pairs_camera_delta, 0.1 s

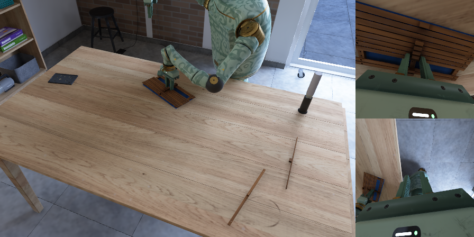R -171 -649 1698, -1 73 68, 14 -67 73, 27. L -47 -183 1550, -2 74 68, -68 -50 53, 27. Base. Camera 948, 1 -73 -68

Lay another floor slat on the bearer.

R: position x=+0 y=+0 z=+0 rotation rx=-0.2 ry=+0.0 rz=+0.0 | L: position x=+0 y=-2 z=-2 | base forward=+0 left=+0 turn_left=+0.0
